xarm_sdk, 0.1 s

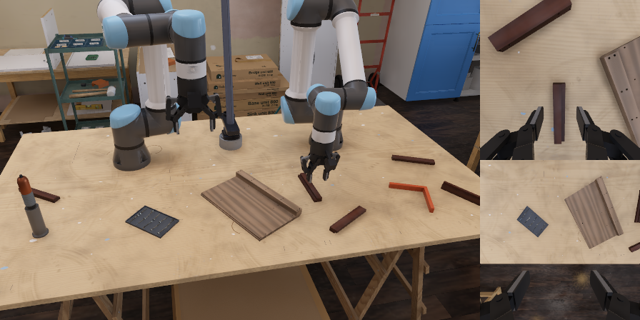R 526 -195 1129, 0 0 -100, 0 100 0, 85. L 430 228 856, -1 0 -100, 3 -100 0, 50. Camera 1469 -268 1615, -83 18 -53, 20 98 1
right.set_servo_cartesian([525.6, -194.8, 1129.2, -179.9, -0.1, -180.0])
right.set_gripper_position(848)
left.set_servo_cartesian([430.1, 228.0, 856.3, -179.8, 0.4, 1.7])
left.set_gripper_position(499)

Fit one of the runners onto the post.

left.set_servo_cartesian([425.9, 228.9, 823.3, -179.9, -0.1, 1.7])
left.set_gripper_position(500)
